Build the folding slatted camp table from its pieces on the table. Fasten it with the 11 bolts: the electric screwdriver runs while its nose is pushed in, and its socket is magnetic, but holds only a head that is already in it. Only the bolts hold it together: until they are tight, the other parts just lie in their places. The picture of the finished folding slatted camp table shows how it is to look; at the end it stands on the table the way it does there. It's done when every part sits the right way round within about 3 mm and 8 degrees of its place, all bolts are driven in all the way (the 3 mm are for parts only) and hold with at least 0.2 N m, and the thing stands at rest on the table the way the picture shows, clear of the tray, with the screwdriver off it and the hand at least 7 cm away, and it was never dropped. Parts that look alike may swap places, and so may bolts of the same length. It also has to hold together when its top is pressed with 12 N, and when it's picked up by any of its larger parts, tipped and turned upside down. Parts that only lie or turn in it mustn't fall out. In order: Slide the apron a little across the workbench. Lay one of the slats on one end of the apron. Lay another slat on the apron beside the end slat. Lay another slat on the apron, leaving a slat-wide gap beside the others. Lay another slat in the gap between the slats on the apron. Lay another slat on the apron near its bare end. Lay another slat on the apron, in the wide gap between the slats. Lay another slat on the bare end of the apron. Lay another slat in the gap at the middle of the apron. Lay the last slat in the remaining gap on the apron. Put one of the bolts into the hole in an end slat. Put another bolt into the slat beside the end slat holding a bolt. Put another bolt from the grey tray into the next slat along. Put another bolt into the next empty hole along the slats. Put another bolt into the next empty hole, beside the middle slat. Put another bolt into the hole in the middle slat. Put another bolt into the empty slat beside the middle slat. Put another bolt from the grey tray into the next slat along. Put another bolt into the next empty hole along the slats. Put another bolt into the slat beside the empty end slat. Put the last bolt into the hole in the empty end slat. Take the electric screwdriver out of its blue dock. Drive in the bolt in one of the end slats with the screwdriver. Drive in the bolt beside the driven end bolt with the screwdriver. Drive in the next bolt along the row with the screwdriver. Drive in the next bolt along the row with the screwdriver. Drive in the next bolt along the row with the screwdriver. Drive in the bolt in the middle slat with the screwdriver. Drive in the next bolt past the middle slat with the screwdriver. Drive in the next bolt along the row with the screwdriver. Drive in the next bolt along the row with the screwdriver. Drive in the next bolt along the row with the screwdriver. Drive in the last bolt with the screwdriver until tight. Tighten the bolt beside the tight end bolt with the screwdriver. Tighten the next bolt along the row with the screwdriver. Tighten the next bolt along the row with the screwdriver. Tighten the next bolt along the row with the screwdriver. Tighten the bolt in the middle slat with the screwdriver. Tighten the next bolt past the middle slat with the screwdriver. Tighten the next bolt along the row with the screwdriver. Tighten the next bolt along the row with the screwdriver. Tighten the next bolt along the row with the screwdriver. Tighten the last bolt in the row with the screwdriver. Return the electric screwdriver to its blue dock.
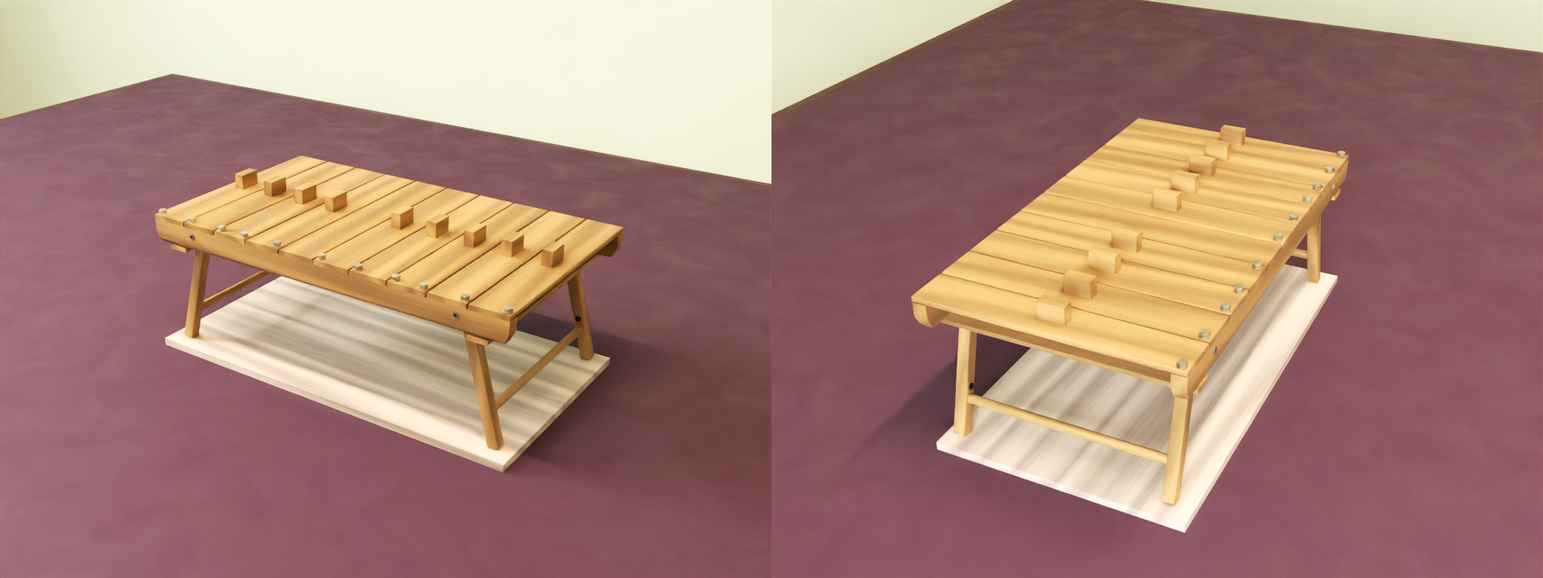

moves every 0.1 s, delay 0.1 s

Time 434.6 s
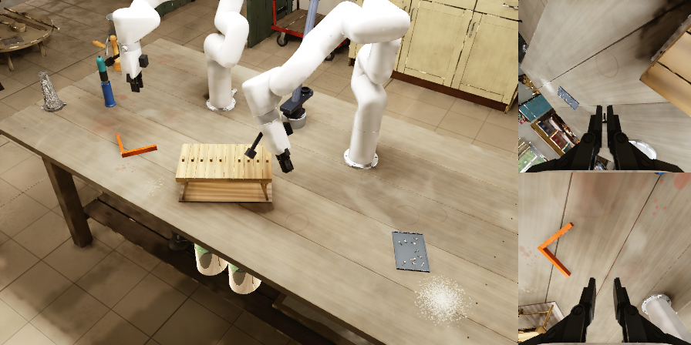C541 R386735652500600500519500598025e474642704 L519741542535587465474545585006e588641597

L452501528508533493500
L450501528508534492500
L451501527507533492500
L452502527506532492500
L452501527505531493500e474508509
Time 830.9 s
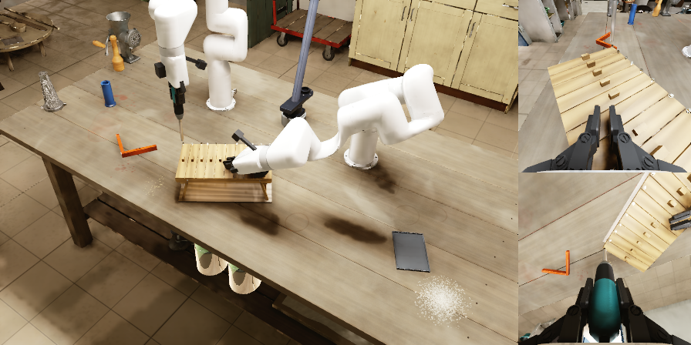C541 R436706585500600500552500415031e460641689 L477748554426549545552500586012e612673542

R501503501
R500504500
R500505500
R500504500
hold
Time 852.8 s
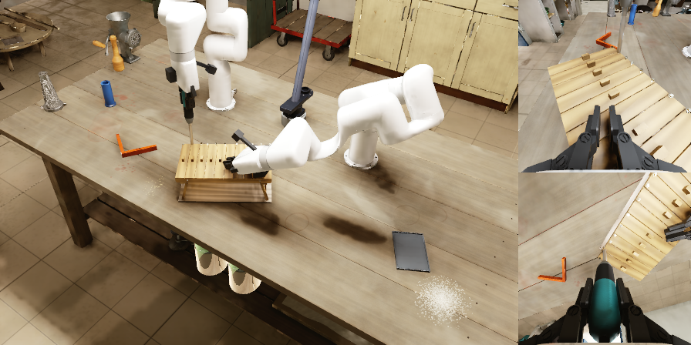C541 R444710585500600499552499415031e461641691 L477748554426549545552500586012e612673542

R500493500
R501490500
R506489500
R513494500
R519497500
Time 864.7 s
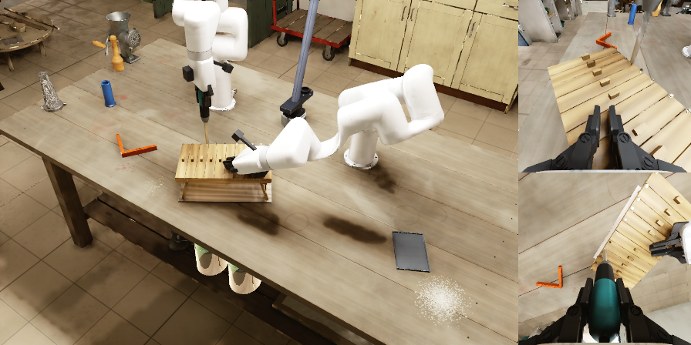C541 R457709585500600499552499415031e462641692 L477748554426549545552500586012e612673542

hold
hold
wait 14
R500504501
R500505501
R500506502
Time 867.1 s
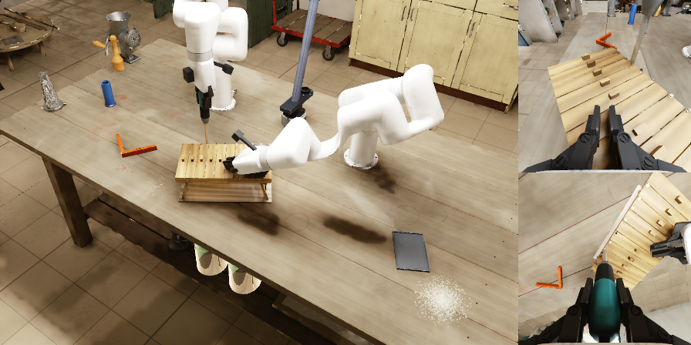C541 R457710585500600499552499415031e462641693 L477748554426549545552500586012e612673542

R500506502
hold
hold
hold
hold
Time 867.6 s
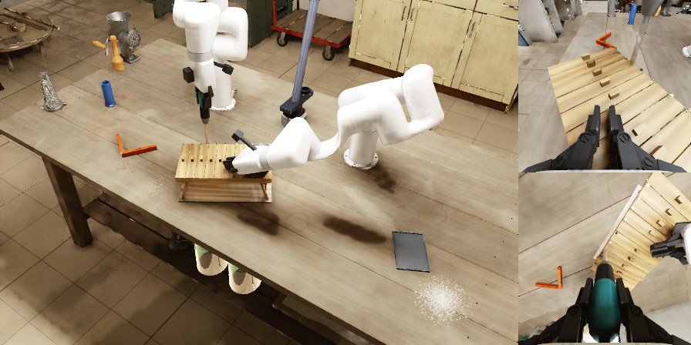C541 R457710585500600499552499415031e462641693 L477748554426549545552500586012e612673542

R500505501
hold
hold
hold
hold
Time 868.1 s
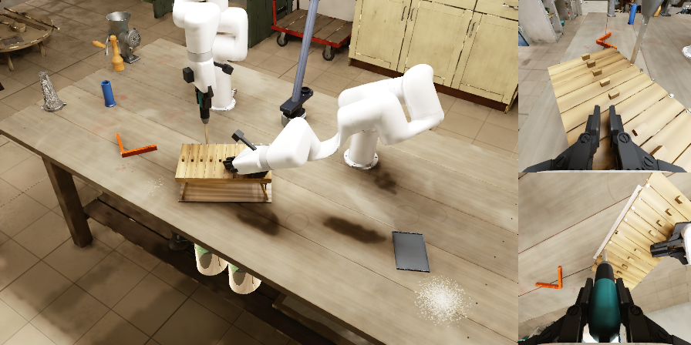C541 R457710585500600499552499415031e462641692 L477748554426549545552500586012e612673542

hold
hold
hold
hold
hold
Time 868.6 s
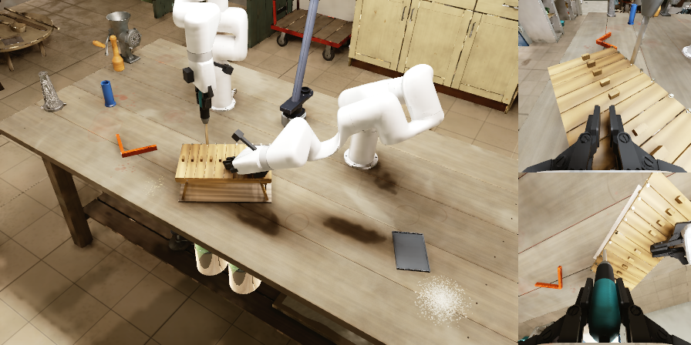C541 R457710585500600499552499415031e462641692 L477748554426549545552500586012e612673542

hold
hold
hold
hold
hold
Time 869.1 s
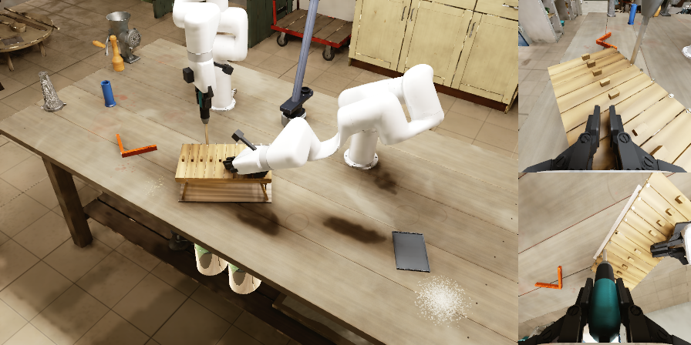C541 R457710585500600499552499415031e462641692 L477748554426549545552500586012e612673542

hold
hold
hold
hold
hold
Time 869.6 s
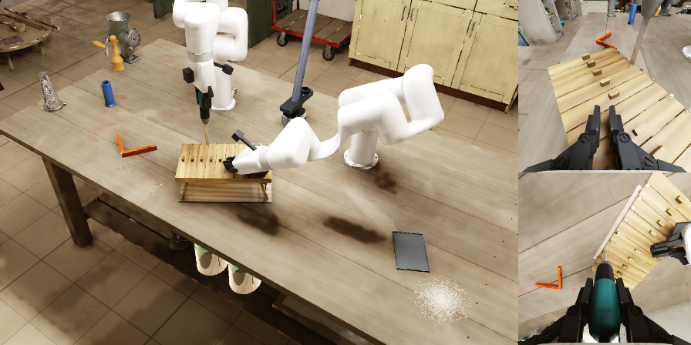C541 R457710585500600499552499415031e462641692 L477748554426549545552500586012e612673542

hold
hold
hold
hold
hold
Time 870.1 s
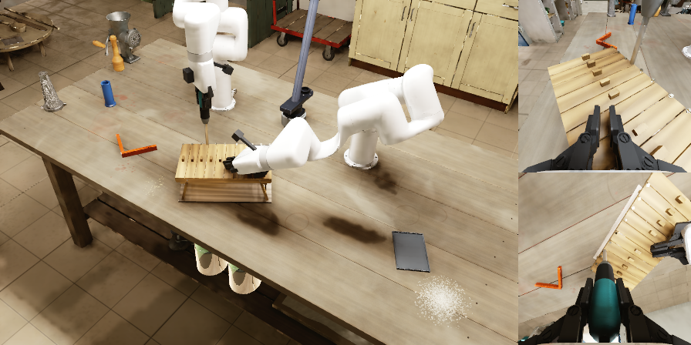C541 R457710585500600499552499415031e462641692 L477748554426549545552500586012e612673542

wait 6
R500503501
R500501500
R500499500
R500497500
R500495500
R500492499
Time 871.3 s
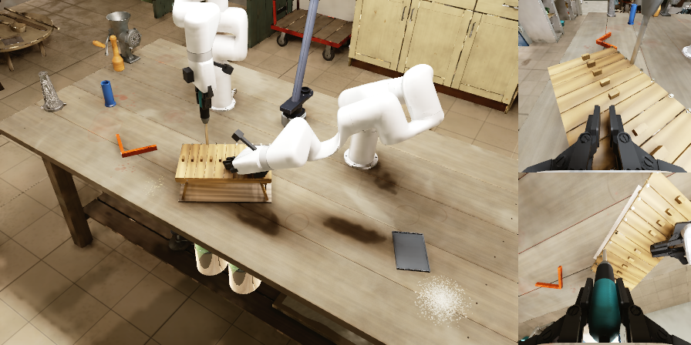C541 R457710585500600499552499415031e462641692 L477748554426549545552500586012e612673542

R502489499
R508491500
R515495500
R519497500
R517500500
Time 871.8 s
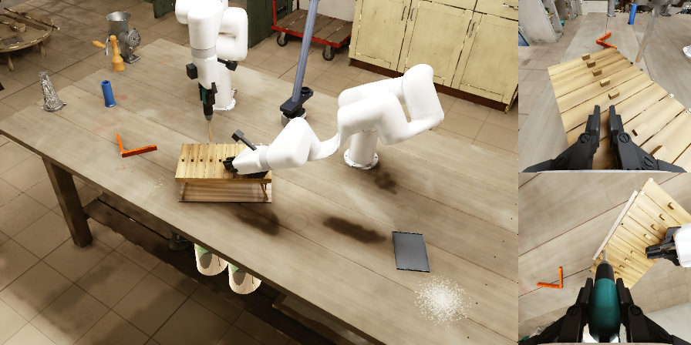C541 R462706585500600500552500415031e463641692 L477748554426549545552500586012e612673542

R510503500
R504504500
R500505500
R500503500
hold
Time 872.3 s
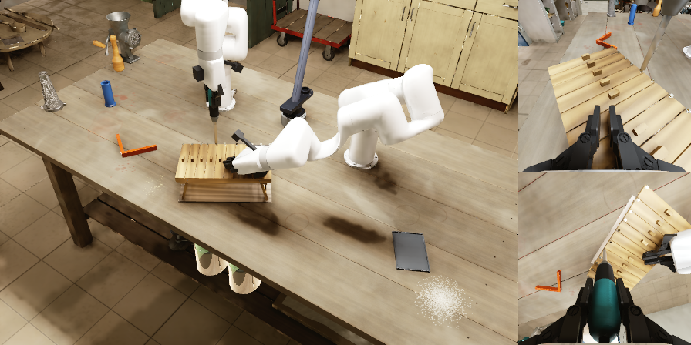C541 R465709585500600500552500415031e463641692 L477748554426549545552500586012e612673542

R500500500
R500501500
hold
R500501500
R500502501
R500503501
R500504501
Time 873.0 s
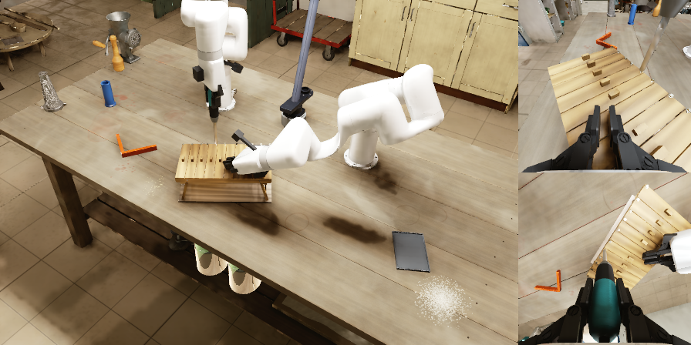C541 R465709585500600499552499415031e463641692 L477748554426549545552500586012e612673542

hold
hold
R501503501
hold
hold
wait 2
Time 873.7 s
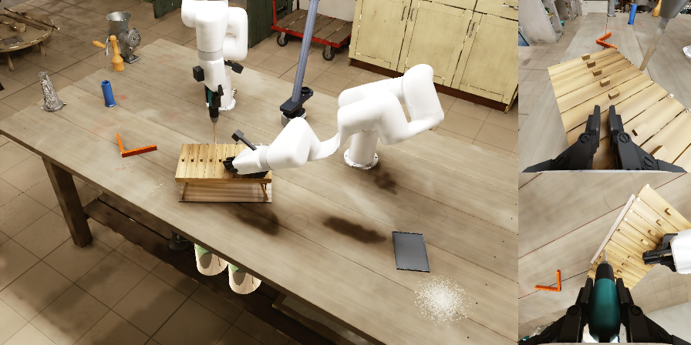C541 R465709585500600499552499415031e463641692 L477748554426549545552500586012e612673542

hold
hold
hold
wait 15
R501504501
R501505501
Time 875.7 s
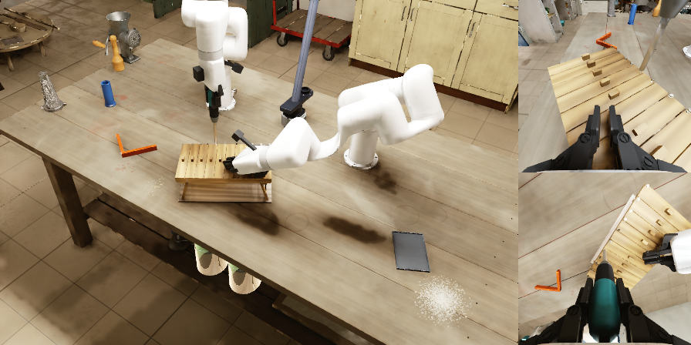C541 R465709585500600499552499415031e463641692 L477748554426549545552500586012e612673542

R501506501
R501507502
R501508502
R500507502
hold
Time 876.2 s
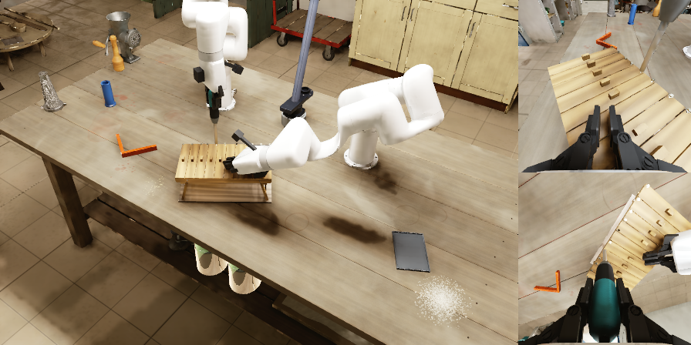C541 R465710585500600499552499415031e463641693 L477748554426549545552500586012e612673542

hold
hold
hold
hold
R500506501
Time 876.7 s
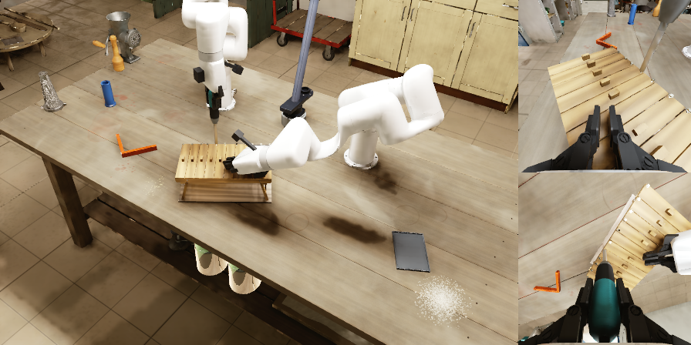C541 R465710585500600499552499415031e463641693 L477748554426549545552500586012e612673542

hold
hold
hold
hold
hold
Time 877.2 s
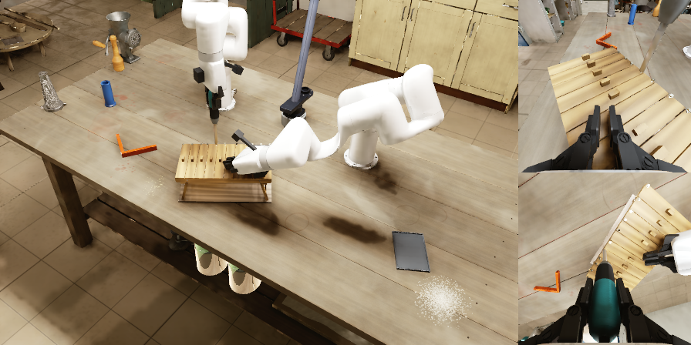C541 R465710585500600499552499415031e463641693 L477748554426549545552500586012e612673542

hold
hold
hold
hold
hold
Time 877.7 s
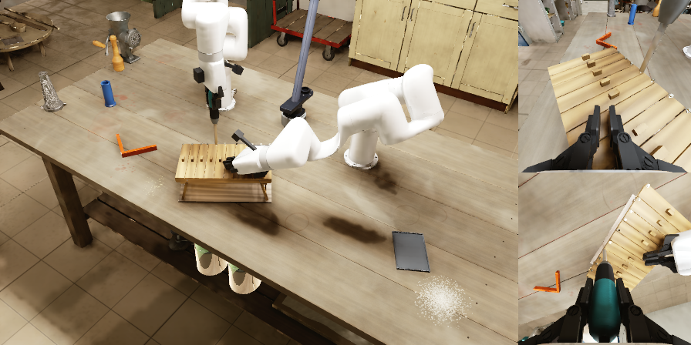C541 R465710585500600499552499415031e463641693 L477748554426549545552500586012e612673542

hold
hold
hold
R500504501
hold
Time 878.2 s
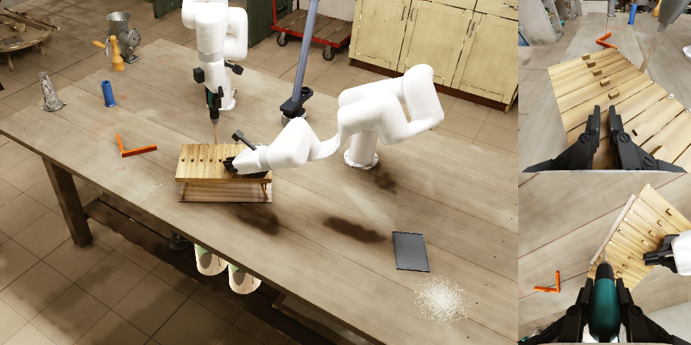C541 R465710585500600499552499415031e463641693 L477748554426549545552500586012e612673542

hold
hold
hold
hold
hold
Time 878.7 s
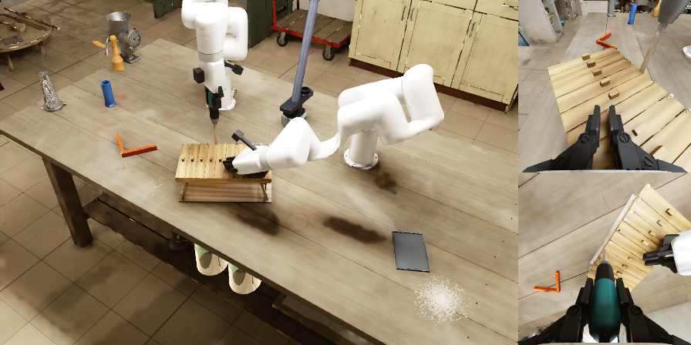C541 R465710585500600499552499415031e463641693 L477748554426549545552500586012e612673542

hold
hold
hold
hold
hold
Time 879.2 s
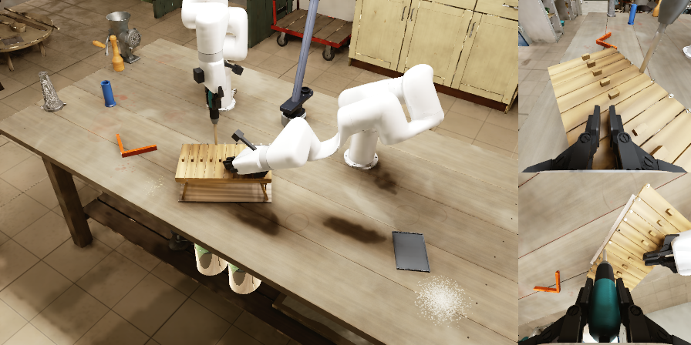C541 R465711585500600499552499415031e463641693 L477748554426549545552500586012e612673542

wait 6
R500503501
R500501500
R500499499
R500497499
R500495499
R500491500
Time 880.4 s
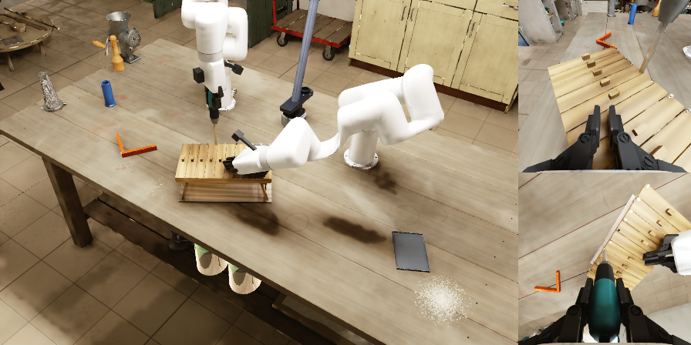C541 R465710585500600499552500415031e463641692 L477748554426549545552500586012e612673542

R503488500
R510490500
R516495499
R520498499
R515501500
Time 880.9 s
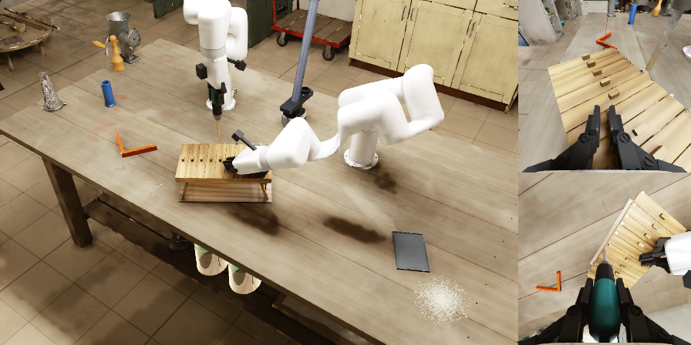C541 R470706585500600500552500415031e463641691 L477748554426549545552500586012e612673542

R510504500
R502505500
R500504500
R500502500
hold
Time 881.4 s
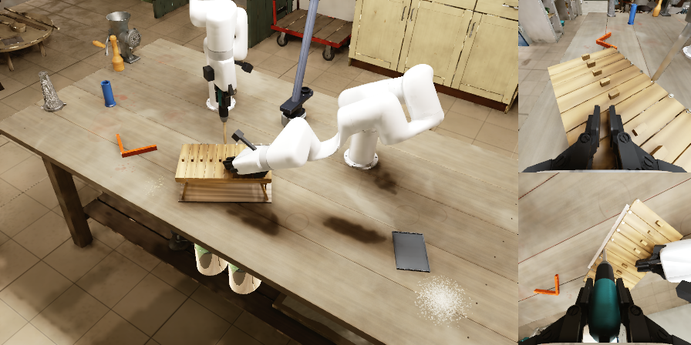C541 R473709585500600500552500415031e463641691 L477748554426549545552500586012e612673542

R500501500
hold
hold
R500502500
hold
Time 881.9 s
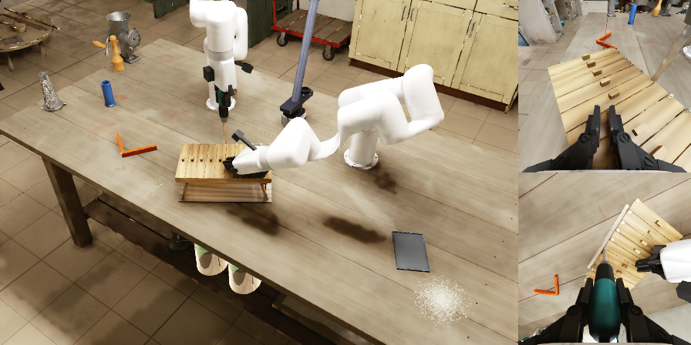C541 R473709585500600500552500415031e463641691 L477748554426549545552500586012e612673542

R500503501
R500504501
hold
hold
hold
R500503501
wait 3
